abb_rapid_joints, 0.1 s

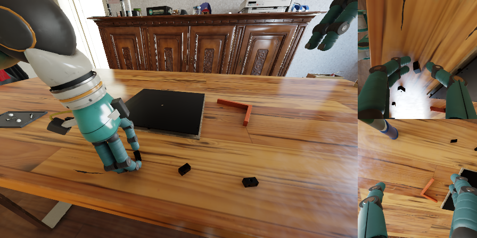R joints 89 92 -59 116 103 -93 -43, 420 -327 997, 0 0 -100, 0 100 0, 126, tips 0 -75 146, 12 74 147, -12 74 147. L joints 63 51 -59 122 -120 79 82, 395 83 782, 12 -23 -97, 99 6 10, 32, tips 0 27 147, 12 -21 146, -12 -24 148. Torso joints 442. Base. Camera 193 -6 1001, 84 -6 -54, -7 -100 0
T_ROB_R: MoveAbsJ [89.2,91.9,-58.9,115.8,103.3,-92.6,-43.0], vmax, fine, tool0;
T_ROB_R: g_MoveTo 126.1;
T_ROB_R: Set_thumb [0.0,-74.9,145.6];
T_ROB_R: Set_index [11.5,73.7,146.7];
T_ROB_R: Set_middle [-11.5,73.7,146.7];
T_ROB_L: MoveAbsJ [63.5,51.0,-59.1,122.0,-120.3,79.5,81.9], vmax, fine, tool0;
T_ROB_L: g_MoveTo 31.8;
T_ROB_L: Set_thumb [0.0,26.6,146.6];
T_ROB_L: Set_index [11.5,-20.8,146.3];
T_ROB_L: Set_middle [-11.5,-23.9,147.6];
Set_torso [441.9];
Set_base [0.0,0.0,0.0];

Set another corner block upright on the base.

T_ROB_R: MoveAbsJ [89.2,92.0,-58.8,115.9,103.3,-92.6,-43.0], vmax, fine, tool0;
T_ROB_R: Set_index [11.5,73.6,146.8];
T_ROB_R: Set_middle [-11.5,73.6,146.8];
T_ROB_L: g_MoveTo 27.8;
T_ROB_L: Set_thumb [0.0,22.9,145.6];
T_ROB_L: Set_index [11.5,-22.4,146.8];
T_ROB_L: Set_middle [-11.5,-21.7,147.0];
Set_base [0.1,0.1,0.0];
